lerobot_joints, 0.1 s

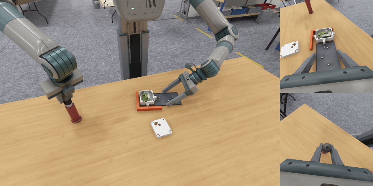R joints 93 57 -116 96 -86 97 8, 484 -476 152, -44 -25 -86, -50 87 1, 33. L joints 44 34 -70 96 91 -58 119, 501 11 17, -18 -69 -70, -97 25 0, 96. Torso joints 753. Base. Camera 994 -313 589, -69 23 -69, 32 95 0
{"right_j1.pos": 93.4, "right_j2.pos": 56.6, "right_j3.pos": -115.8, "right_j4.pos": 95.7, "right_j5.pos": -85.6, "right_j6.pos": 96.8, "right_j7.pos": 8.3, "right_grip.pos": 25, "left_j1.pos": 43.9, "left_j2.pos": 33.9, "left_j3.pos": -69.8, "left_j4.pos": 95.6, "left_j5.pos": 90.9, "left_j6.pos": -57.9, "left_j7.pos": 119.1, "left_grip.pos": 75, "t1.pos": 752.7, "forward.pos": 0.0, "left.pos": 0.0, "turn_left.pos": 0.0}

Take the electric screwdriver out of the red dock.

{"right_j1.pos": 93.5, "right_j2.pos": 56.7, "right_j3.pos": -115.8, "right_j4.pos": 95.9, "right_j5.pos": -85.9, "right_j6.pos": 96.7, "right_j7.pos": 8.5, "right_grip.pos": 18, "left_j1.pos": 43.7, "left_j2.pos": 33.3, "left_j3.pos": -69.8, "left_j4.pos": 95.7, "left_j5.pos": 90.8, "left_j6.pos": -57.5, "left_j7.pos": 119.4, "left_grip.pos": 67, "t1.pos": 752.8, "forward.pos": 0.0, "left.pos": 0.2, "turn_left.pos": 0.0}
